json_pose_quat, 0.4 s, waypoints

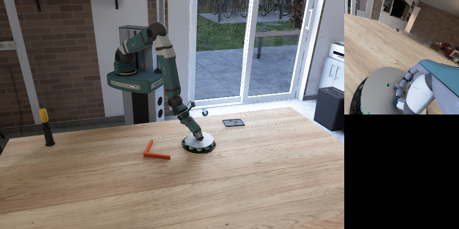R 218 549 27, -19 26 -95, 63 77 9, 0, tips 18 35 107, 19 54 108, 7 45 64. Base. Camera 1394 1016 803, -79 -42 -45, -46 89 -1
{"arm": {"position": [0.218, 0.549, 0.027], "rotation": [0.132, -0.325, -0.932, -0.092], "gripper": 0.000, "thumb": [0.018, 0.035, 0.107], "index": [0.019, 0.054, 0.108], "middle": [0.007, 0.045, 0.064]}, "base": [0.000, 0.000, 0.000]}

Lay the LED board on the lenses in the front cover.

{"arm": {"position": [0.218, 0.548, 0.023], "rotation": [0.124, -0.316, -0.937, -0.086], "thumb": [0.019, 0.039, 0.105], "index": [0.020, 0.050, 0.105]}, "base": [0.000, 0.000, 0.001]}
